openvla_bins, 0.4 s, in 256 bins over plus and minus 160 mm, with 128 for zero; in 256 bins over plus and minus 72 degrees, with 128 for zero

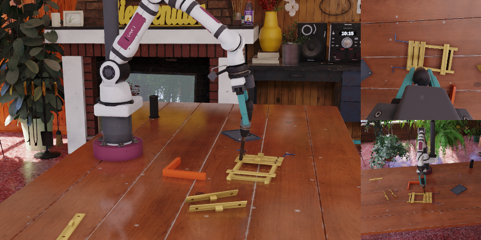R 207 -4 1587, 21 95 24, -30 30 -90, 33. Camera 514, -1 -97 -23

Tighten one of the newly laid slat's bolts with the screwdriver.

139 135 115 141 125 138 0
